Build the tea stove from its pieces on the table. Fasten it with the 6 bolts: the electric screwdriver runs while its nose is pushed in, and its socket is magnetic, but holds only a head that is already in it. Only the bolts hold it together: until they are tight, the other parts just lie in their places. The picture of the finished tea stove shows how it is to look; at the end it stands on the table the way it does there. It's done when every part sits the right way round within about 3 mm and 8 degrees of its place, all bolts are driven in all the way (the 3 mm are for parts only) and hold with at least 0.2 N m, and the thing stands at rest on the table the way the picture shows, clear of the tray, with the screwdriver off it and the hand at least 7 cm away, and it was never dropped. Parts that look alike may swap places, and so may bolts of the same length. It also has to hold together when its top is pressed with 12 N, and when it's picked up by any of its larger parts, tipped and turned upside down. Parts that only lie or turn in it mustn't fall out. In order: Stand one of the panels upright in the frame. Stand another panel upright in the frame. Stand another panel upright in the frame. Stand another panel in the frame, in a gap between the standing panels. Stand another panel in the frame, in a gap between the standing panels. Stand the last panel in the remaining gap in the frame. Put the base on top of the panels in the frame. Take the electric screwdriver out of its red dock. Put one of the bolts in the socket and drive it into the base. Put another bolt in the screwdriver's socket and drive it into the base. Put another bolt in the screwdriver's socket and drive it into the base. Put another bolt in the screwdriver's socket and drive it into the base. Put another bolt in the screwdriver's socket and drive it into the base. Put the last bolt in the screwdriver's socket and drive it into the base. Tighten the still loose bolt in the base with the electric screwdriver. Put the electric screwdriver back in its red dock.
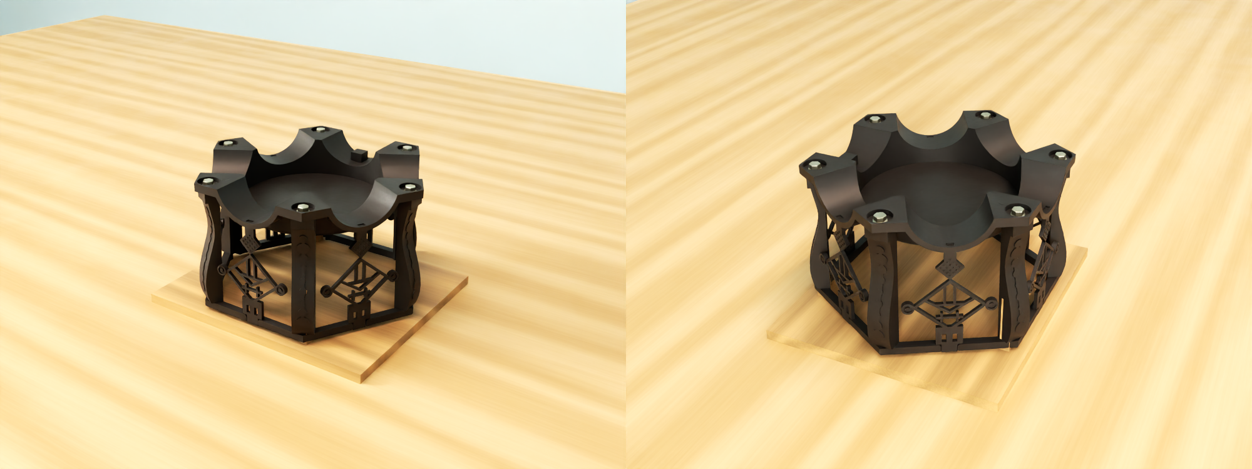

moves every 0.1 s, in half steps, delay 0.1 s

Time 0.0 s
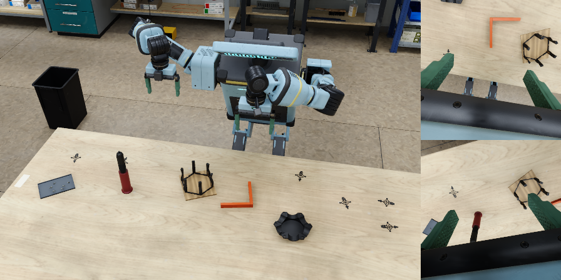C539 R447740624500600500598500480110e419703694 L536740562500600500402500520110e602719581

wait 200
R502500498498502498500
R506502499497506495500
R509502498498510491500
R511502496497512487500e498504508
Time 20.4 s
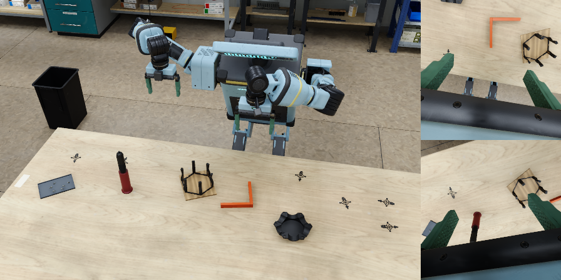C539 R447740624503600498597497477110e418703694 L536740562500600500402500520110e602719581

R515502495495516485500
R519500496493520482500
R522500492494522478500e494514511
R524498491495526474500
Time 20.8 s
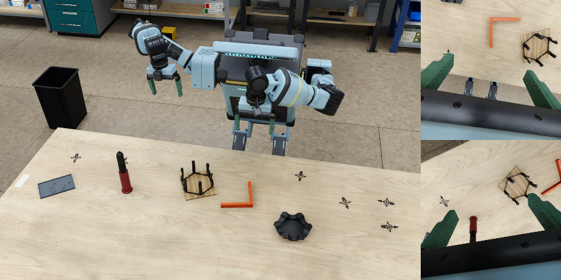C539 R451741623514599493592484465110e417705696 L536740562500600500402500520110e602719581

R529496490496528471500e493516515
R531492488495532466500
R531488486497534463500e491520516
R534484484499536457500
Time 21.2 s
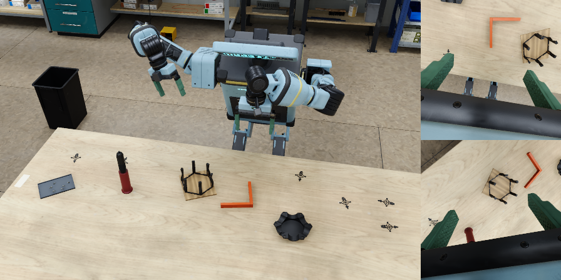C539 R458739620535592484575462446110e416709699 L536740562500600501402500520110e602719581

R537478481501540453500e491526516
R535470479504540450500
R533462478507542446500e491528514
R531458478512542441500
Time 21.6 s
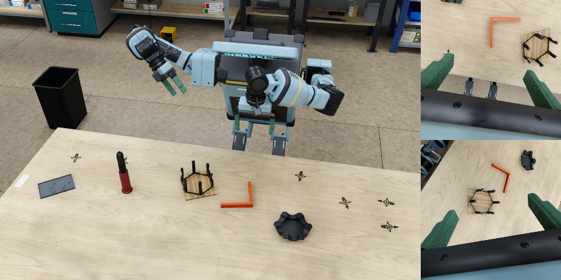C539 R465734616559575471538442428110e414714702 L536740562500600501402500520110e602720581

R527452477515540436500
R522446474520540433500e488536508
R516440473525538428500
R510436471530536424500
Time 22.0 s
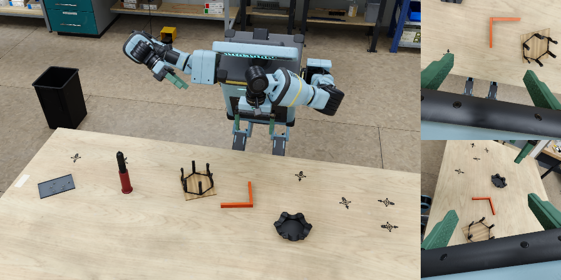C539 R471722610578546457484448416110e411722704 L536740562500600500402500520110e602719581

R502434470533532421500
R492432468538528416500e487544495
R484436468542522413500e486548489
R477440465545518411500e488544487
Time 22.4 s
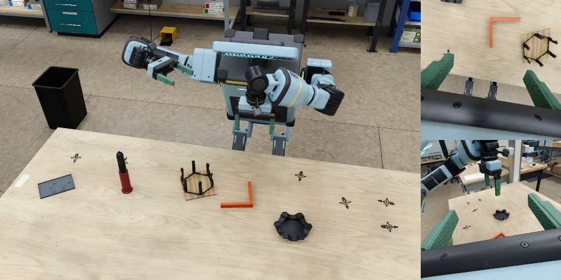C539 R470708603583507445445495417110e409730705 L536740562500600500402500520110e602719581

R469446461549514410500e489540485
R465454460552508406500e489536482
R462462457552504405500e490534478
R461476451556498407500
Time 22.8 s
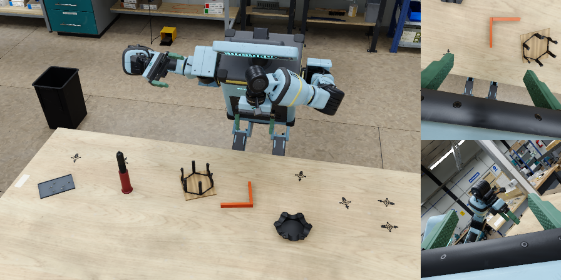C539 R463696595571474434459561432110e406738701 L536740562500600500402500520110e602719581

R461488449558494406500e494530470
R464500446558492406500
R472512445558490406500
R479524443559488410500e495516464
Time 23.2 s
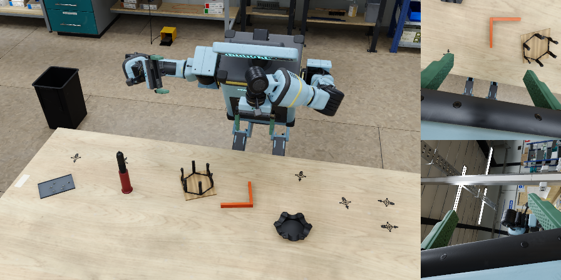C539 R455695584550461422521592467110e405745695 L536740562500600501402500520110e602720581

R487538442563488411500
R497546444562488415500e498510461
R510560449562488417500e498506459 Le498508500
R520564453563492421500
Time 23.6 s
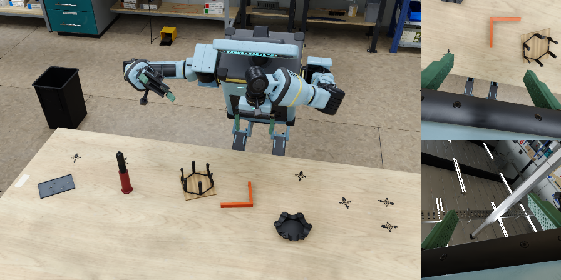C539 R453704571535472411577563510110e404749687 L536740562500600500402500520110e603719581

R529574457573492415500e501496455
R537576467569496424500e502486460
R538592473571502433500e505488458
R543598480573506441500e506488450 Le498508500
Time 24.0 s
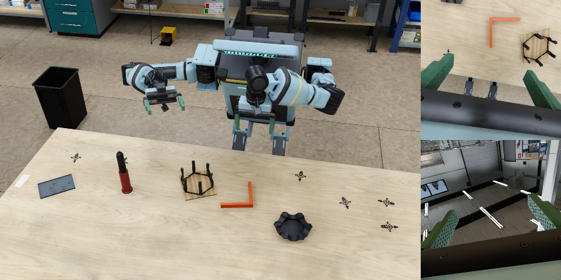C539 R459721563530501405595499530110e404748678 L536740562500600500402500520110e603718581

R545598491574510450500e508482449
R544598503574512460500e510480449
R542590517572514470500e512472453
R534586525569516481500e514472454
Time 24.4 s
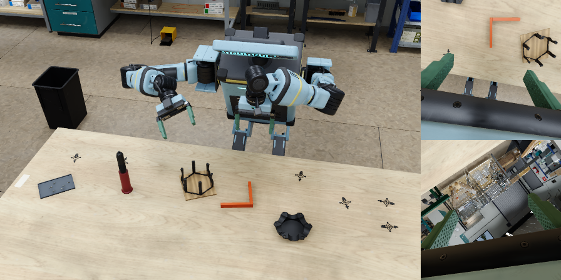C539 R469743562530541414588453508110e406745667 L536740562500600500402500520110e603719581

R525576528562514494500e516470454 Le498506502
R515564526554506507500
R507548526548498516500e519472457
R503534527543494519500
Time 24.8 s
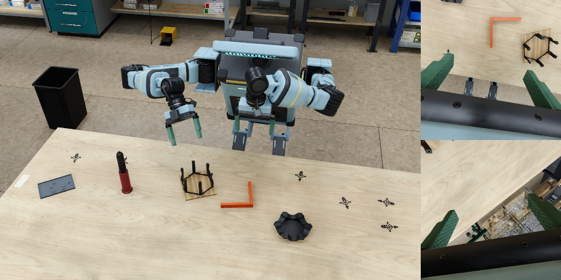C539 R474758568525574438586454479110e409740657 L536740562500600501402500520110e602720581

R502530529541492521500e522466464
R500524531537490520500
R497512532533490519500e520470471
R497508532531490517500
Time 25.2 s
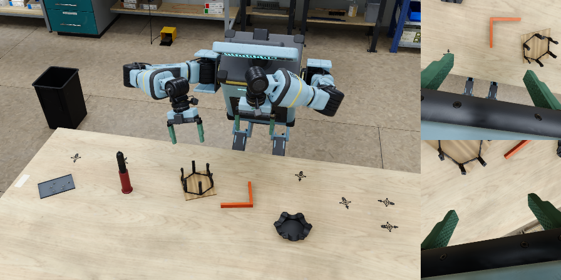C539 R474764574515592464593474474110e413733649 L536740562500600501402500520110e602720581

R496506530530492514500e521472478
R496502528528492514500
R497494526524494513500
R498492522518494510500e515478487
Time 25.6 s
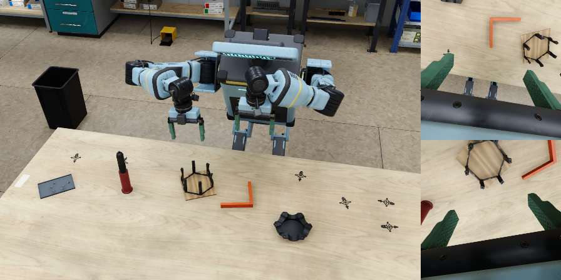C539 R473765581507599486597490476110e417727644 L536740562500600501402500520110e602720581

R496496518517494508500
R497496514513496507500
R498498512509498506500e507488495
R498496508507498504500
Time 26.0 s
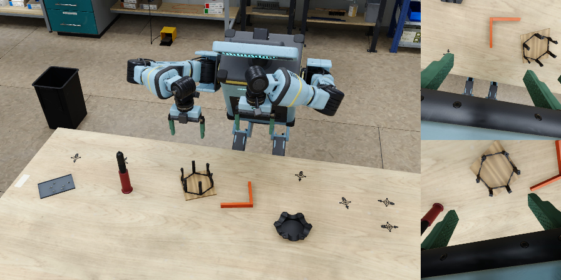C539 R472764585501600497598498479110e420724642 L536740562500600501402500520110e602720581

R499498504
hold
hold
hold
hold
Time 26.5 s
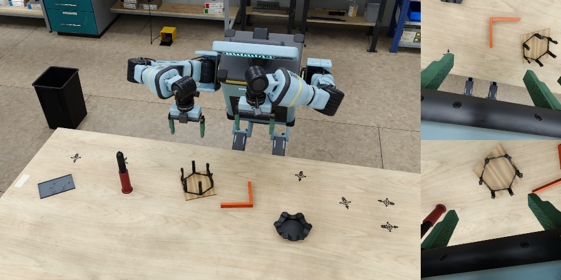C539 R472763586500600500598500480110e421722641 L536740562500600500402500520110e602720581

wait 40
L500500500500500500460
L506506499500500500460
L515512499500498500460e521500498
L533526499500496500467e547496499
L553540499500496500500e571496502
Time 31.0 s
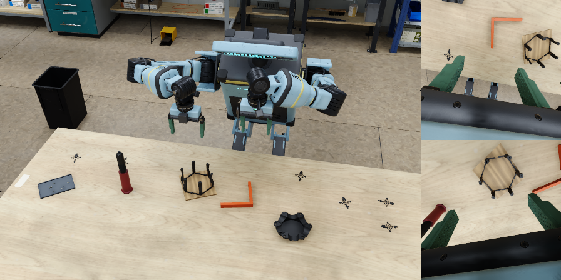C539 R472763586500600500598500480110e421722641 L538742562500600500402500519073e604720581

L568554498500494500500e589494506
L572562498500492500500e593490513
L576562499500492500500e589500514
L578564496502494500500
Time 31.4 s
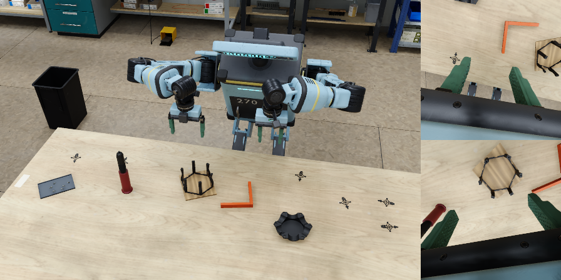C539 R472763586500600500598500480110e421722641 L553755561500600500401500514062e622718582

R500498500 L579558494502494500500
L581558494502492500500e578534516
L578558496500492500500
L576562497500492500500
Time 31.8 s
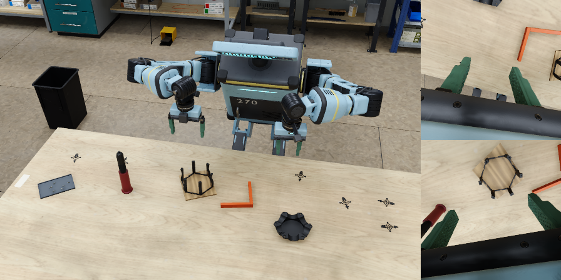C539 R472763586500600500598500480110e421722641 L571768560499600501400499509062e640725584

L577562495500492500500
L579562494500494500500
L579562494500494498500e562530535
L578560496500492498500
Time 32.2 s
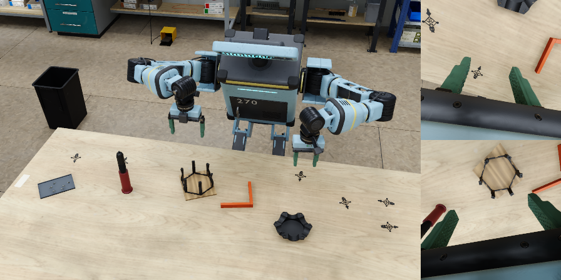C539 R472763586500600500598500480110e421722641 L588782559499600501400499503062e656734590

L578560498500492500500
L578562498500492500500
L578562496500492500500
L575562495500494500500
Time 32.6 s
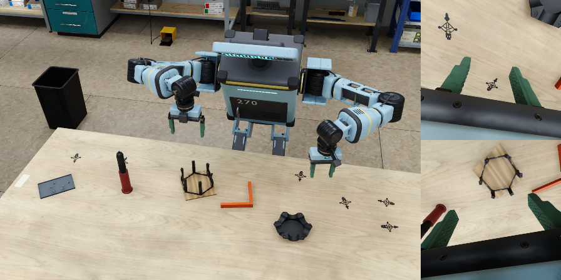C539 R472763586500600500598500480110e421723641 L605795558499600501400499497062e668741599

L575562495500494500500
L575560495500492500500
L572560496498492500500
L568560498498494498500
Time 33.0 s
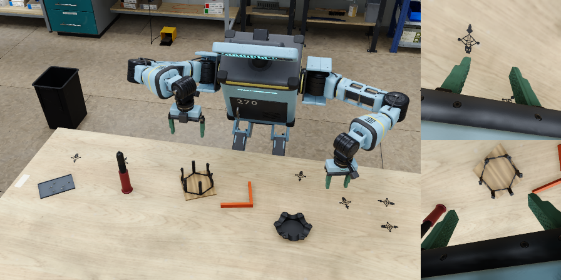C539 R472763586500600500598500480110e421723641 L621809556499600501400499492062e677747608

L553558499500496498500
L537554497500496500500
L521542496
L508526500
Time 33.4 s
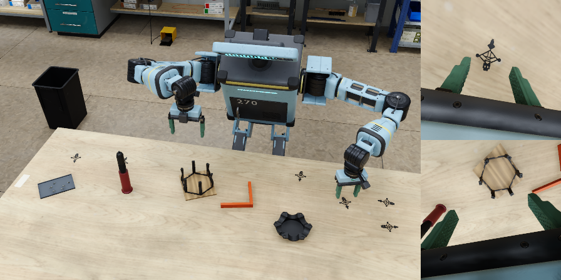C539 R472763586500600500598500480110e421723641 L632821556499600500401500488062e681751613

L500510500
L500504500
hold
L500500500
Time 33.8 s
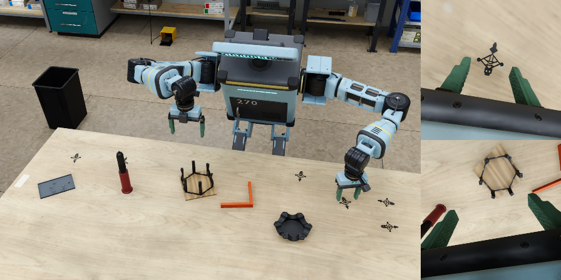C539 R472763586500600500598500480110e421723641 L632824556499600500401500488062e681752613

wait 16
L500502500
L500508502
L499514504
L499520504
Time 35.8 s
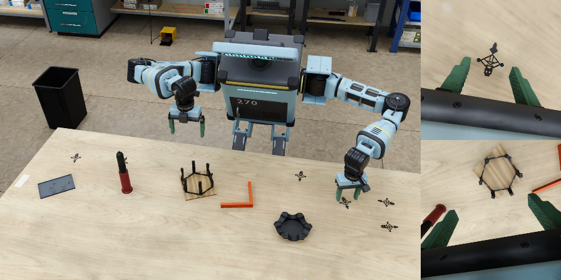C539 R472763586500600500598500480110e421723641 L632825556500600500401500488062e681752613

L499522504
L499522504
L501518504
L500510500
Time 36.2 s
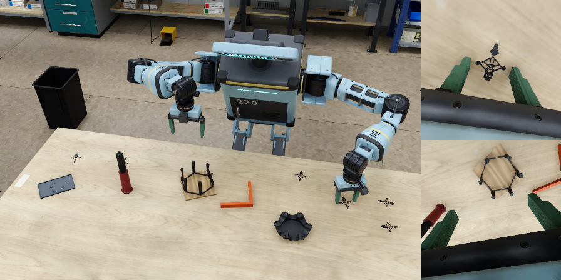C539 R472763586500600500598500480110e421723641 L632830557500600500401500488062e681753613

L500506500
hold
hold
L500502500502500500482
hold
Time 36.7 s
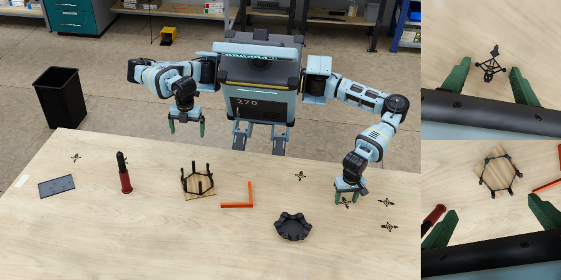C539 R472763586500600500598500480110e421723641 L632830557500600500401500488061e681754613

hold
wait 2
L500502502500500500495
hold
hold
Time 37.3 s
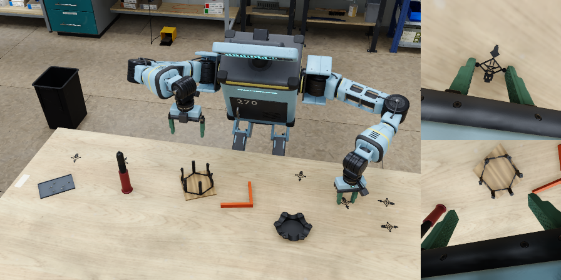C539 R472763586500600500598500480110e421723641 L632830557500600501401500488047e680754613

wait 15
R500500500500500500460
R509504498501498496460 L498496500e500492500
R521508496500494492460 L498490500
R542516494500488482460 L491478502497504504500
R565526493500480469460 L480468506497510505500
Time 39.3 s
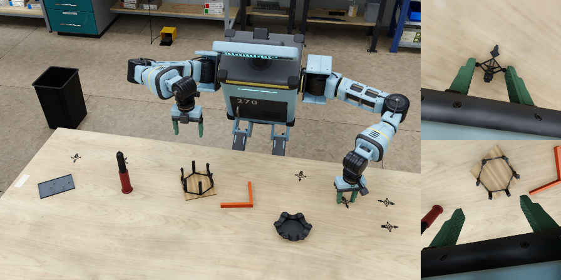C539 R474763585502600500598498481087e421723640 L632830557500600501401500488047e680753613

R582530490500476461460e502532482 L456462507494516509500
R592532490499474455469 L429466508493524515500
R590532490499474455500 L412468513490530518500
R583528493500476459500 L403466515488534520500
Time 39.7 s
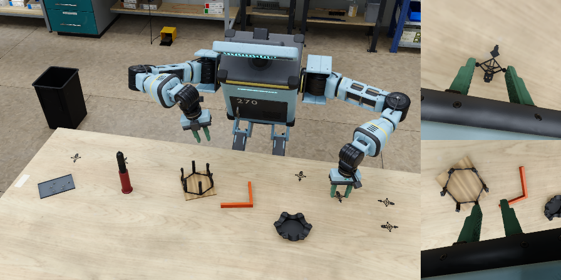C539 R491770583530595502595470499023e422730636 L623822559492600497400492500047e681752613

R562520494498480469500e508532481 L400466518488534520500e488492481
R540512496498488479500 L402468521488534520500
R519504498500494490500 L401470523487534522500
R506502499501498496500 L401474523489536522500
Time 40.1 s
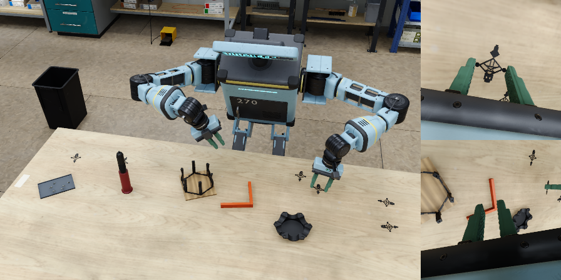C539 R505775582551586507585449512020e423737632 L601815563476597492406479527047e678750609

L404472519490536520500e476498469
R500500500 L405470517488534520500
L402468519483534521500
L402468521481532521500e466500465
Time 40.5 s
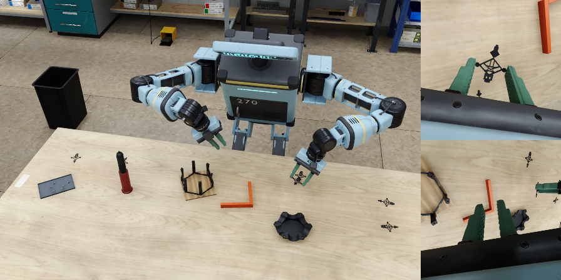C539 R506775581552585508584447513020e424738631 L580808567459591492421469553047e673751602

L402468519478530520500
L400466518476528520500
L403466517474526519500
L409470514472526519500e454502466
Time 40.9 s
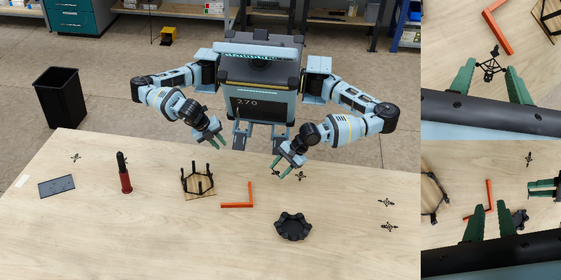C539 R506775582552585508584447513020e424739631 L558801572444582489441469574047e664751594

L411470516472526519500
L410466522472526519500
L407466524472526519500
L406468522474526519500
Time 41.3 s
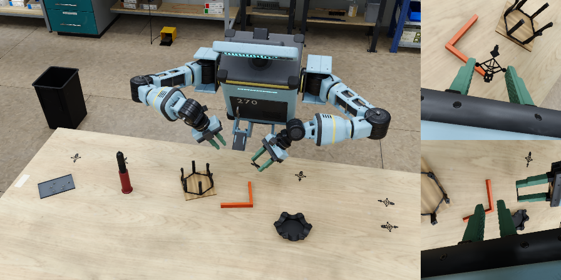C539 R506775582552585508584447513020e424738631 L538794576431571486461480590047e653752587

L409470518474524517500e437508471
L419472518476522516500
L438476516483518513500
L461484510488512508500
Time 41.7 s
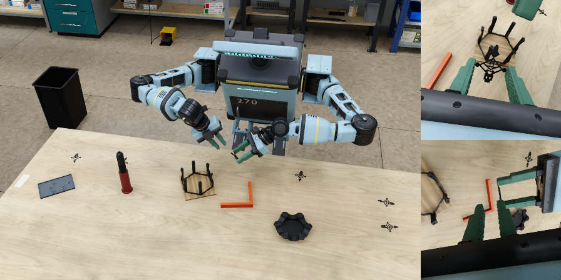C539 R506775581552585508584447513020e424738631 L518788581420558487480494598047e639754580

L481490502493504505500
L494496501
hold
hold
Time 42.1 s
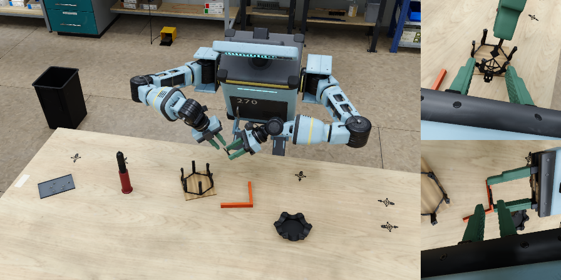C539 R506775582552585508584447513020e424738631 L513785582417554488485499599047e635755579

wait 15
R502502500
R504504501
R506510501
R510514502
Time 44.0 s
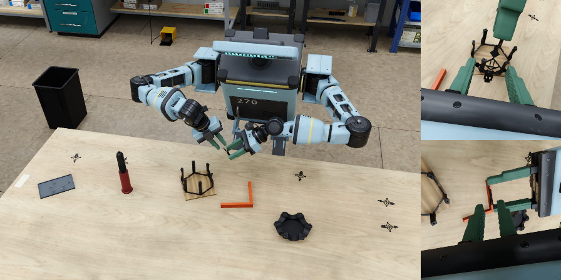C539 R506775582552585508584447513020e424738631 L513785582417554488485499599047e635755579

R512520500
R512524500
R514524501
R514520503500500498500
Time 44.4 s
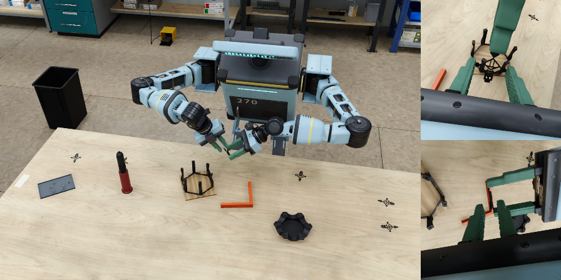C539 R509779582552585508584447513020e424740630 L513785582417554488485499599047e635755579

R512516502
R508510500
hold
R500502500
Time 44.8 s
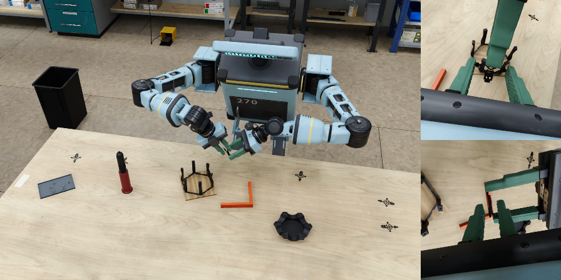C539 R511783582553585508584447513020e425742629 L513785582417554488485499599047e635755579

R500500500500500500480
R500500500
hold
hold
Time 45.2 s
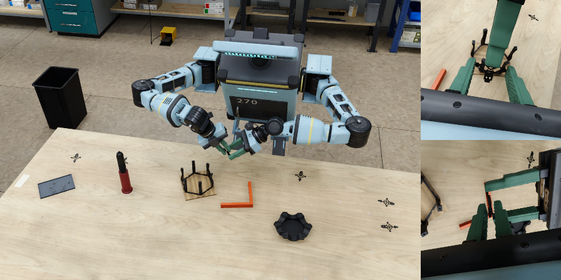C539 R512783582553585508584447513005e425742629 L513785582417554488485499599047e635755579

hold
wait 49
L498500500500502500515
L498500500500502500512
hold
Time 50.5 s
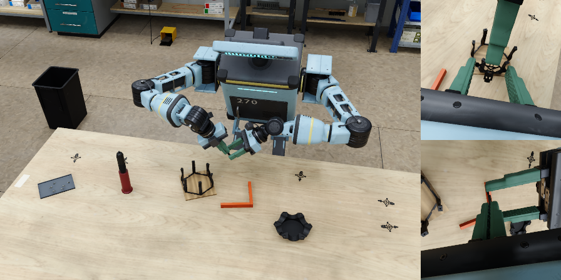C539 R512783582553585508584447513002e425742629 L513785582417554488486499599051e635755579

hold
hold
L504498501
L510494502
L524486503502498500500
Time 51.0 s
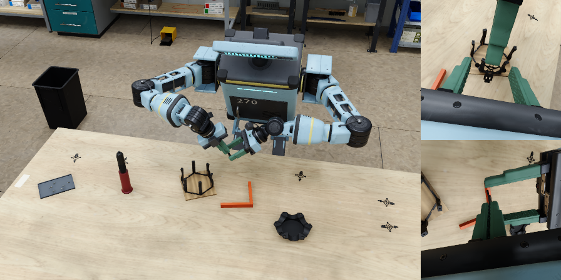C539 R512783582553585508584447513002e425742629 L513785582417554489486499599059e635755579

L538478504504496499506
L555482501509492498500
R498502502500500502500 L568494496517486495497e562480525
R489510504498498512500e500488500 L582508488526478491500
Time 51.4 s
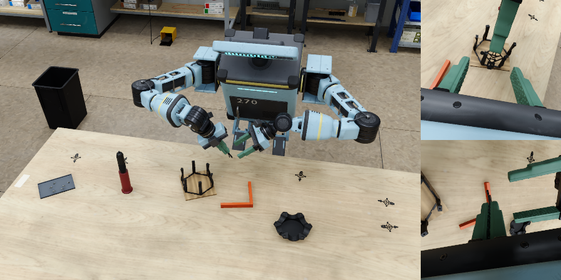C539 R511783582553585508584447513002e425742629 L523781582418556488481494598064e643752582

R476520505496496522500 L593516482535470489500
R463528509491492535500 L598520481539468490500
R448542514488490549500 L599528484539466488500e573492554
R442550513490490551500 L601532486539466488500
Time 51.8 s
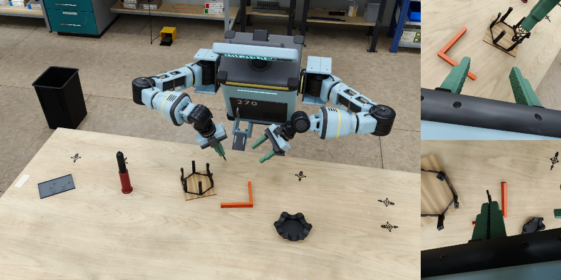C539 R505789584534594506592465519002e426739628 L543785579426565486459472587062e659750590

R447554510490490547500 L599530484539466488500
R462556508493492535500 L597530483541466488500
R479546504495496524500 L597522483537466489500
R489538504498498512500 L599524484535462489500
